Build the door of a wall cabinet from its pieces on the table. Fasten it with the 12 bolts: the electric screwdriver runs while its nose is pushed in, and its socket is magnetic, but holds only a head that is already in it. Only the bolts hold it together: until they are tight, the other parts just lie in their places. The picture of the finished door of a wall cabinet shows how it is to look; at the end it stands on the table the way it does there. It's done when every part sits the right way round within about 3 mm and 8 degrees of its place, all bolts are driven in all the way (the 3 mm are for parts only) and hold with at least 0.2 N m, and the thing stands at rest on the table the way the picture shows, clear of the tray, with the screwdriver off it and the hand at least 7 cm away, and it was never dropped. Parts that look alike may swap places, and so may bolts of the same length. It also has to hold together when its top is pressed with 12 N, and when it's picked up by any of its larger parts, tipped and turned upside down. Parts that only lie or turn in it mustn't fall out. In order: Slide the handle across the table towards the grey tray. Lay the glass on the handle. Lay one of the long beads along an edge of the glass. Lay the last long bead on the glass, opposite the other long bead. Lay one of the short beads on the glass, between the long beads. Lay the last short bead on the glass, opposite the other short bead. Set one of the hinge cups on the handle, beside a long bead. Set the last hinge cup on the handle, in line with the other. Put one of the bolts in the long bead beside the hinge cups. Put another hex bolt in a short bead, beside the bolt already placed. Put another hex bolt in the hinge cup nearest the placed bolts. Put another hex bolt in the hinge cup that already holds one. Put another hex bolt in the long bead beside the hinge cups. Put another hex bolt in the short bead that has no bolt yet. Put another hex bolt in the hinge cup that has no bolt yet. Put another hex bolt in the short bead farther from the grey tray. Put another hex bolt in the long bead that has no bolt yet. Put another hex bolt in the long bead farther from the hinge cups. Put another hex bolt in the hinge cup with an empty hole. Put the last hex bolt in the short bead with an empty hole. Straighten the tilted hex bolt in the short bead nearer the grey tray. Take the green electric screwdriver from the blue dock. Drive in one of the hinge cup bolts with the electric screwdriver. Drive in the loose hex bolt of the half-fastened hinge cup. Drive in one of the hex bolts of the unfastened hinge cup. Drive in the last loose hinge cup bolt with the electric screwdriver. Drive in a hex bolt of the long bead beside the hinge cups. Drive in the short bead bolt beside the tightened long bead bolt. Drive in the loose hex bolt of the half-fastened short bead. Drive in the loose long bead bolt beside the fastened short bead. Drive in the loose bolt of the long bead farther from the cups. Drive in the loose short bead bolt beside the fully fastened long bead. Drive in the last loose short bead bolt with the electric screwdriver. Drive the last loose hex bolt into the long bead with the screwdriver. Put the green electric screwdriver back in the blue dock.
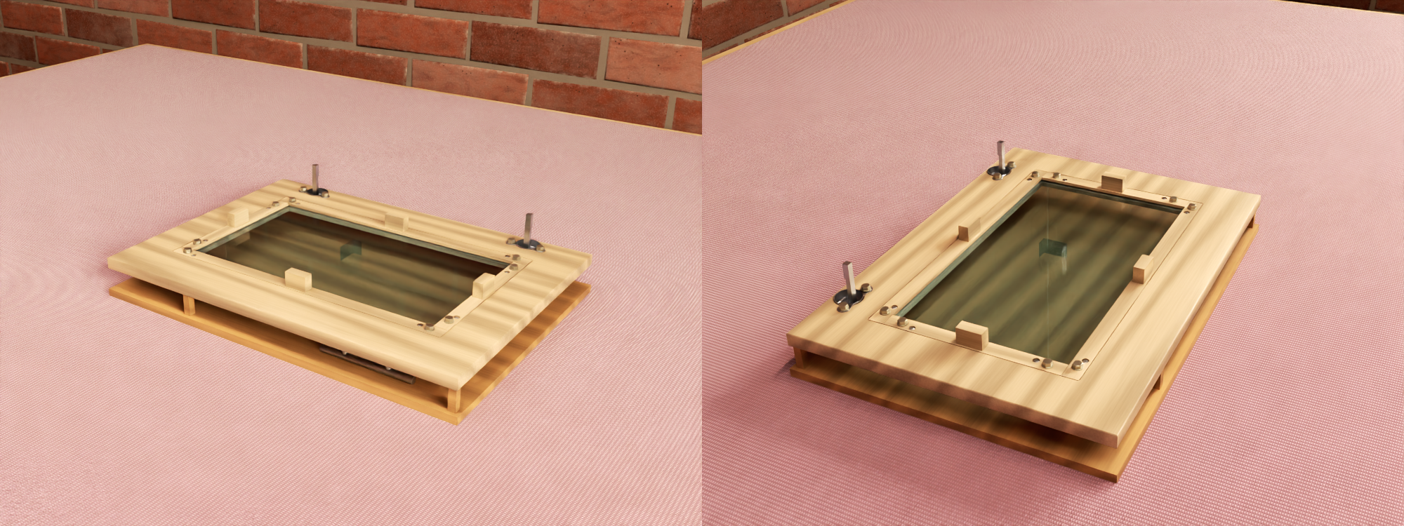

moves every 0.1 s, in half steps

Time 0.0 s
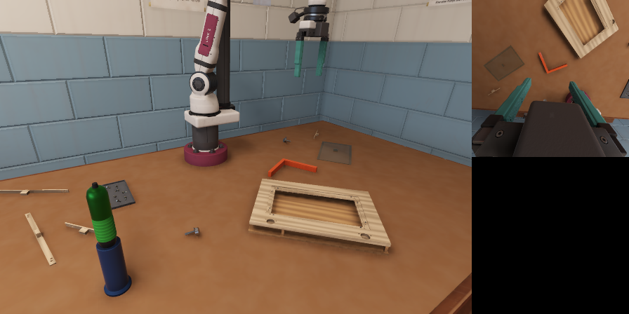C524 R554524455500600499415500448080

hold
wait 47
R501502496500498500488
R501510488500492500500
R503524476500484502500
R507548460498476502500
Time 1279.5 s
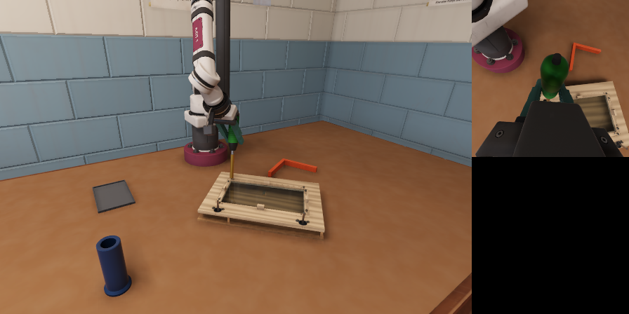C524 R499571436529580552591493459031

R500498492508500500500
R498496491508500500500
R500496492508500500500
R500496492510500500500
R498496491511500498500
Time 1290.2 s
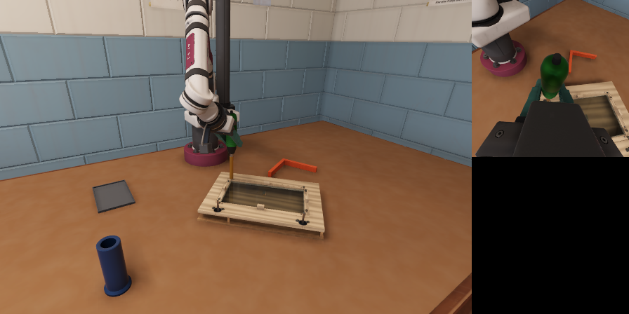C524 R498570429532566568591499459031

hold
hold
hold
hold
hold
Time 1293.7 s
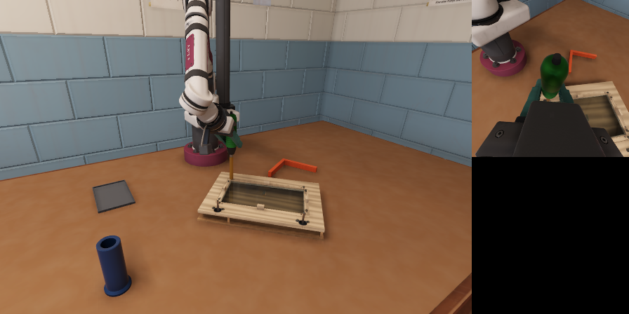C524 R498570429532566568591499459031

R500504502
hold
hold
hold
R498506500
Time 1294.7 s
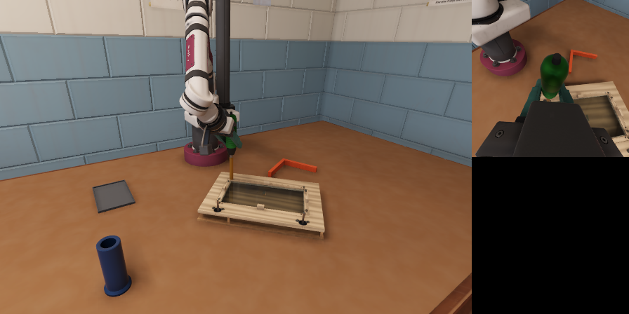C524 R498571429531566568592499460031

R500506500
hold
hold
hold
hold
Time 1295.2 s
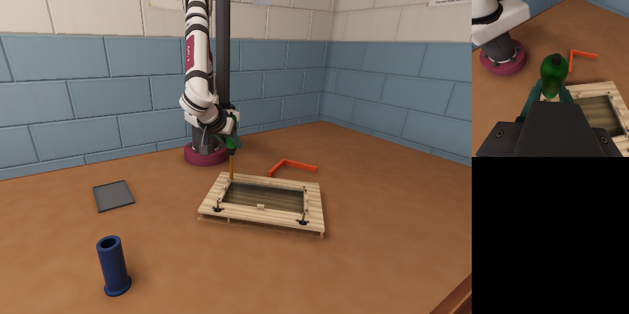C524 R498571429532566568591499459031

hold
hold
hold
hold
hold
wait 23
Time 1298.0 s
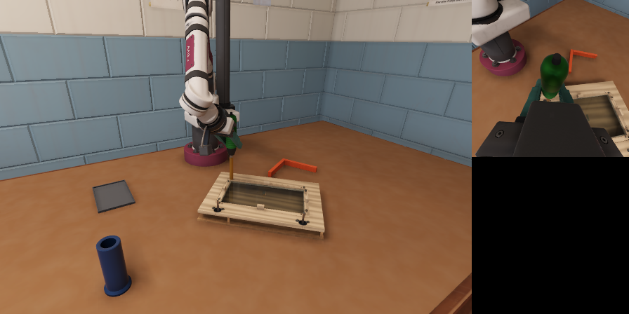C524 R498571429532566568591499459031

R502502500
R504500499501500504500
R507502497501500506500
R509502498501500506500
R511502496503502507500
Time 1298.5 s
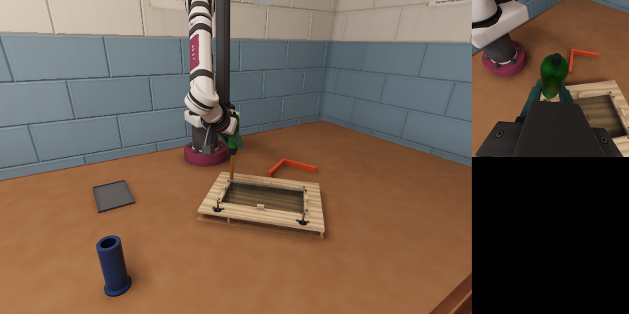C524 R500570429528566569591504459031

R511504496503502507500
R511504494503502507500
R511504494504500509500
R513504495504500509500
R513504495502502509500
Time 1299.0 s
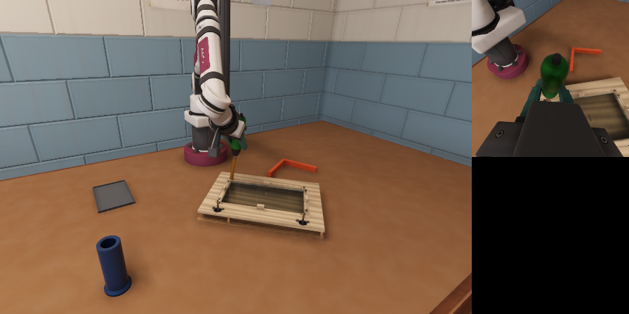C524 R502571428522565572590514459031

R513506495502502509500
R513506495502500509500
R511506494502500509500
R511506494502502509500
R511506494502502509500
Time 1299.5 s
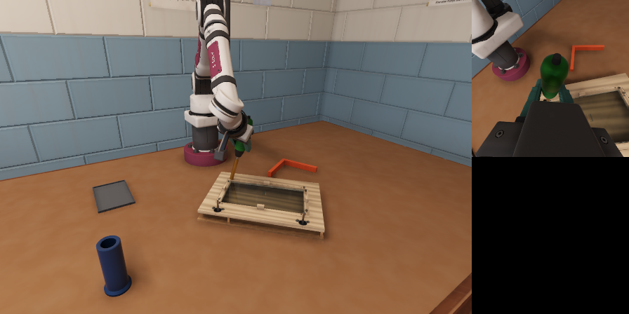C524 R505571427516564575588524460031

R513506495502500509500
R511506496502500509500
R511508496502500509500
R509508496503500507500
R509506498503500507500
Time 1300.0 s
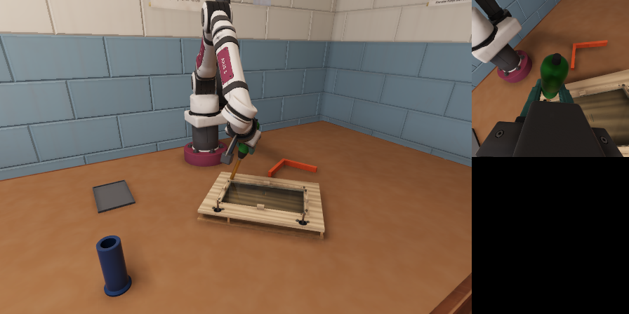C524 R507572425510562578585535462031

R507506497501502504500
R504506499502502502500
R502504498502500502500
hold
hold
R502502502
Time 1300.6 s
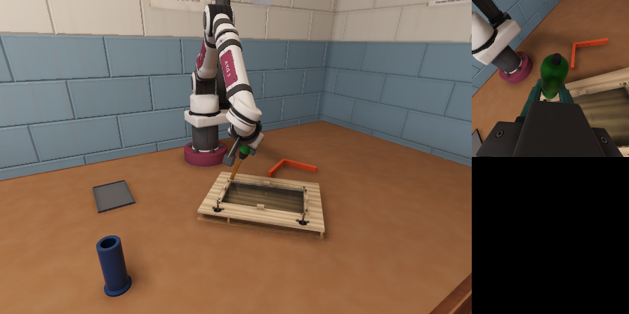C524 R508573425508561579584538462031

R502500500
R500500500
R500500500
R500498500
R500498500
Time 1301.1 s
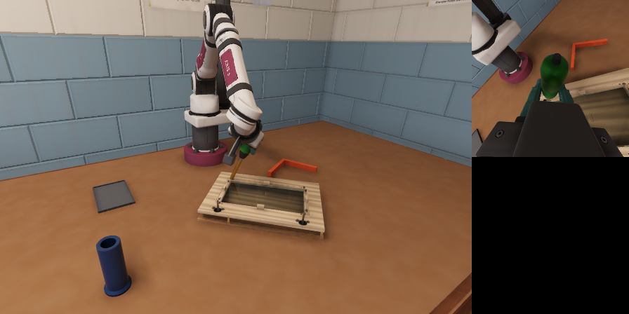C524 R508572425508561579584538462031

R500496500
R502494500
R502492500
hold
hold
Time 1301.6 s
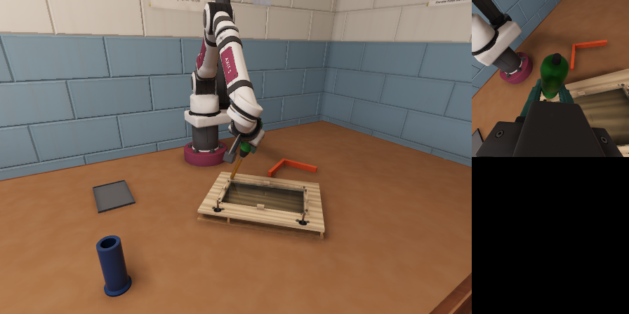C524 R509571425508561579584538462031

hold
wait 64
R502496498
R511486496498504498500
R524476493495508495500
R548474488490514488500
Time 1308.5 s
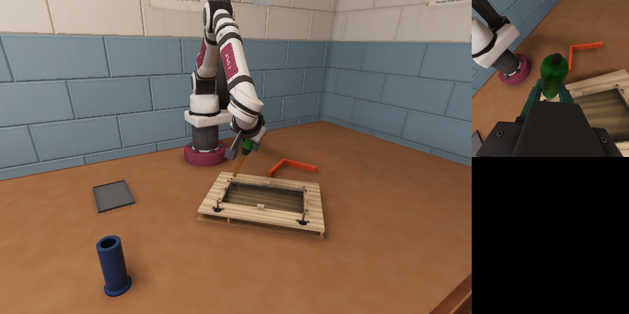C524 R511568424511563577584536459031

R569476484485520482500
R586480482484526478500
R596484482485528476500
R602488481485528476500
R600490483486528479500
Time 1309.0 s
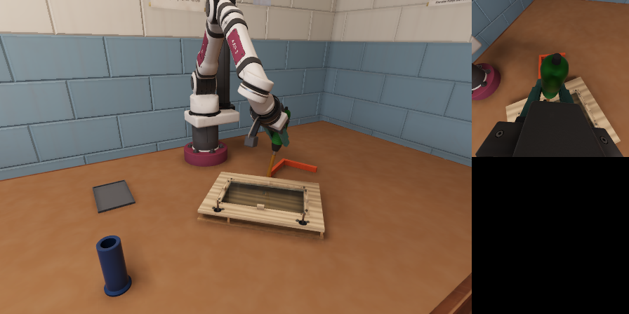C524 R534564419538568563577514438031

R593492486488526481500
R583494487491522484500
R562500489494516489500
R541506493495510493500
R521510496497506495500
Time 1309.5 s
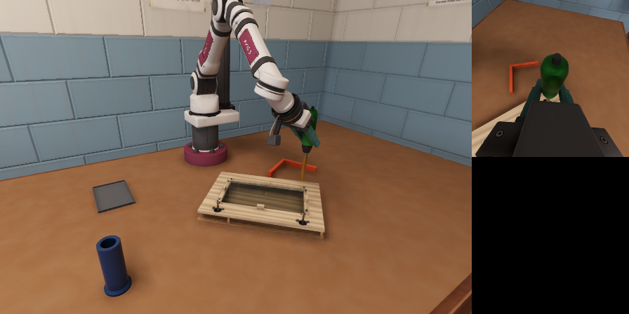C524 R552564416555567550567500426031

R507512497
hold
hold
hold
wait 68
R500502500
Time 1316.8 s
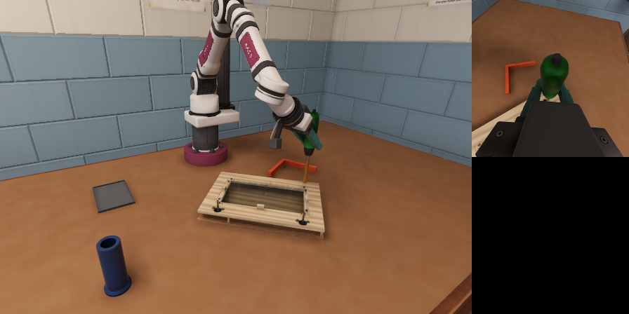C524 R553565416556566549566499425031

R500506498
R500510498
R498510498
R498510498
R500508498
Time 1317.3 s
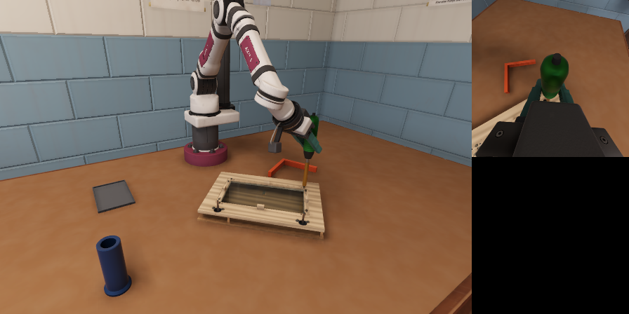C524 R553568416556566549566499425031

R502504500
R500502500
R500502500
R500504500
R500504500
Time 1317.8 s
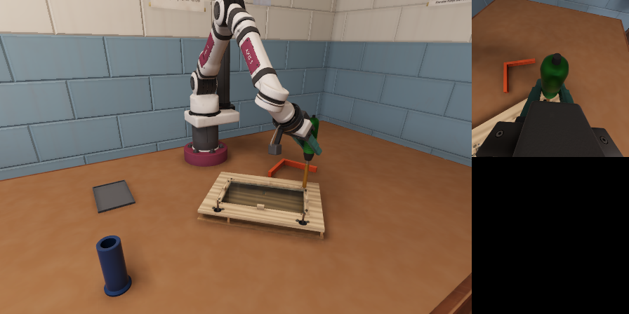C524 R553569416556567549566499425031

R500504500
hold
R500506500
R500506498
R500506498
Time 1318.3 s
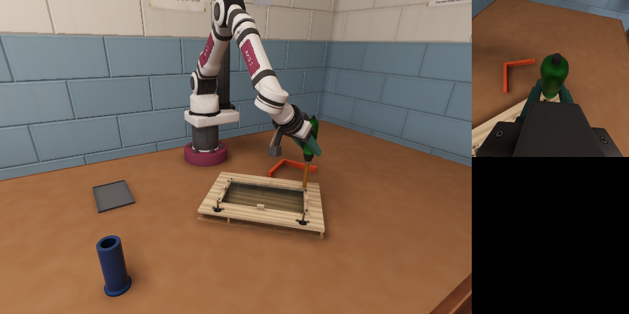C524 R553569416556566550566500425031

hold
hold
R500504500
hold
R500502500
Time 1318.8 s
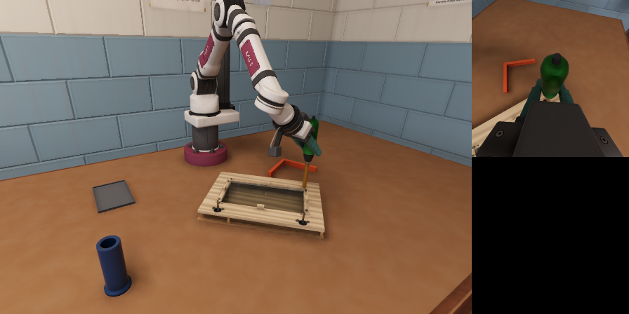C524 R553570416556566550566500425031

R500498500
hold
R500500502
hold
hold
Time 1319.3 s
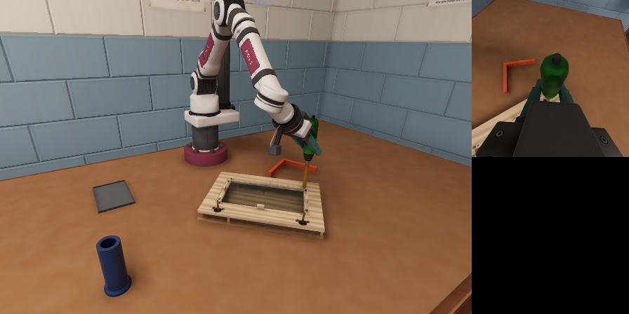C524 R553569416557566549566499425031

R502502500
hold
R500502500
hold
hold
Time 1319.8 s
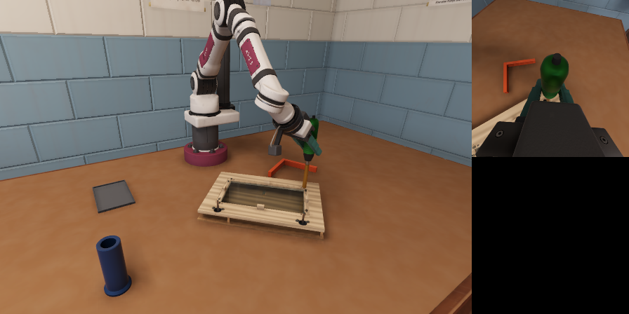C524 R554569416556566549566499425031

hold
hold
hold
hold
hold
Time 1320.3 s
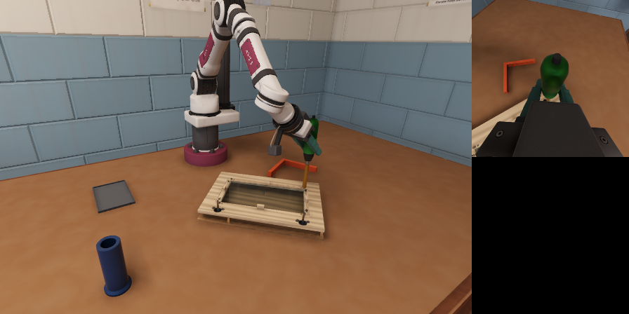C524 R554569416556566549566499425031

hold
hold
hold
hold
hold
